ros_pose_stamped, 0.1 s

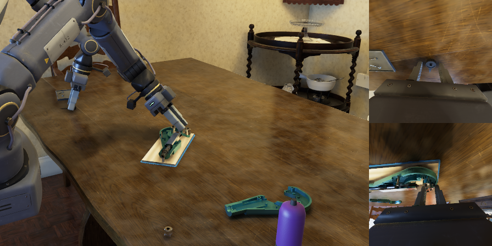R 606 -37 39, 46 -50 -73, 73 68 0, 21. L 404 371 19, -33 9 -94, -29 -96 1, 42. Base. Camera -16 -1023 511, 50 78 -37, 84 -54 1
right_pose: {position: {x: 0.6059, y: -0.0371, z: 0.0392}, orientation: {x: 0.370, y: 0.854, z: -0.147, w: 0.336}}
right_gripper: {position: 0.0214}
left_pose: {position: {x: 0.4035, y: 0.3709, z: 0.0190}, orientation: {x: -0.974, y: 0.145, z: 0.174, w: 0.022}}
left_gripper: {position: 0.0422}
base: {forward: 0.0000, left: 0.0000, turn_left: 0.000}

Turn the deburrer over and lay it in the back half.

right_pose: {position: {x: 0.6059, y: -0.0372, z: 0.0392}, orientation: {x: 0.371, y: 0.853, z: -0.148, w: 0.336}}
left_pose: {position: {x: 0.4036, y: 0.3707, z: 0.0192}, orientation: {x: -0.974, y: 0.145, z: 0.173, w: 0.022}}
left_gripper: {position: 0.0022}
